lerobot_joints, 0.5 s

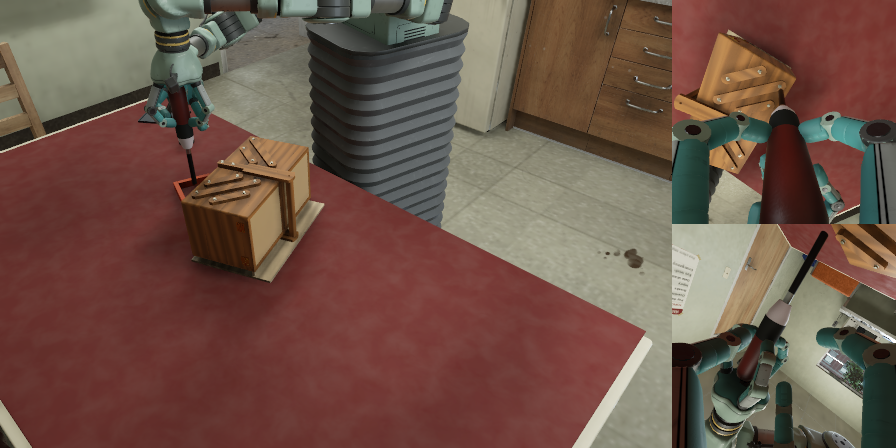R joints 66 9 -65 64 -64 37 15, 643 174 330, 23 97 -11, -97 23 0, 69, tips 0 -43 147, 37 21 146, -37 21 146. L joints 104 20 -104 43 -111 110 -7, 674 240 339, 5 0 -100, 99 12 5, 26, tips 0 23 132, 18 -10 132, -18 -9 132. Torso joints 411. Base. Camera 931 1221 835, -42 -67 -61, -85 53 -1
{"right_j1.pos": 66.4, "right_j2.pos": 8.7, "right_j3.pos": -65.3, "right_j4.pos": 64.0, "right_j5.pos": -63.7, "right_j6.pos": 36.7, "right_j7.pos": 14.5, "right_grip.pos": 49, "right_thumb_x.pos": 0.0, "right_thumb_y.pos": -43.0, "right_thumb_z.pos": 146.6, "right_index_x.pos": 36.8, "right_index_y.pos": 21.5, "right_index_z.pos": 146.5, "right_middle_x.pos": -36.6, "right_middle_y.pos": 21.0, "right_middle_z.pos": 146.4, "left_j1.pos": 104.1, "left_j2.pos": 20.0, "left_j3.pos": -104.4, "left_j4.pos": 42.6, "left_j5.pos": -110.7, "left_j6.pos": 109.6, "left_j7.pos": -7.0, "left_grip.pos": 19, "left_thumb_x.pos": 0.0, "left_thumb_y.pos": 22.6, "left_thumb_z.pos": 131.9, "left_index_x.pos": 18.5, "left_index_y.pos": -9.9, "left_index_z.pos": 131.8, "left_middle_x.pos": -17.6, "left_middle_y.pos": -9.5, "left_middle_z.pos": 131.7, "t1.pos": 411.5, "forward.pos": 0.0, "left.pos": 0.0, "turn_left.pos": 0.0}

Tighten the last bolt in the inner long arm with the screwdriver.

{"right_j1.pos": 66.4, "right_j2.pos": 8.7, "right_j3.pos": -65.3, "right_j4.pos": 64.0, "right_j5.pos": -63.7, "right_j6.pos": 36.6, "right_j7.pos": 14.5, "right_grip.pos": 49, "right_thumb_x.pos": 0.0, "right_thumb_y.pos": -43.5, "right_thumb_z.pos": 146.5, "right_index_x.pos": 37.1, "right_index_y.pos": 21.6, "right_index_z.pos": 146.5, "right_middle_x.pos": -36.9, "right_middle_y.pos": 21.1, "right_middle_z.pos": 146.4, "left_j1.pos": 103.1, "left_j2.pos": 19.7, "left_j3.pos": -103.7, "left_j4.pos": 42.9, "left_j5.pos": -113.3, "left_j6.pos": 110.0, "left_j7.pos": 19.7, "left_grip.pos": 8, "left_thumb_x.pos": 1.0, "left_thumb_y.pos": 6.5, "left_thumb_z.pos": 120.4, "left_index_x.pos": -1.7, "left_index_y.pos": 5.9, "left_index_z.pos": 113.2, "left_middle_x.pos": -3.4, "left_middle_y.pos": -1.7, "left_middle_z.pos": 122.7, "t1.pos": 411.5, "forward.pos": 0.1, "left.pos": 0.0, "turn_left.pos": 0.0}
